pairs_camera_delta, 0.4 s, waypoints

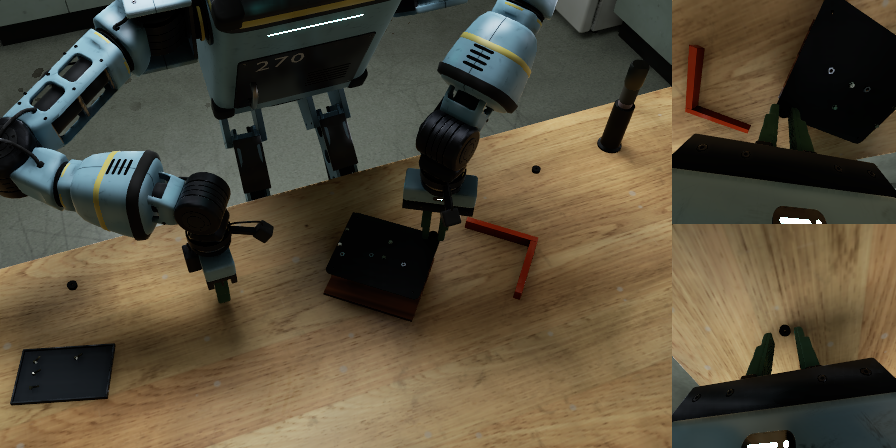R -195 106 1204, 0 65 76, 35 71 -61, 29. L 164 12 1195, 1 64 77, -98 -13 12, 15. Camera 1022, -1 -64 -77

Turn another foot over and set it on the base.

R: position x=+0 y=+0 z=+0 | L: position x=-1 y=+5 z=+4 rotation rx=+0.0 ry=+0.0 rz=+0.0 grip=-6
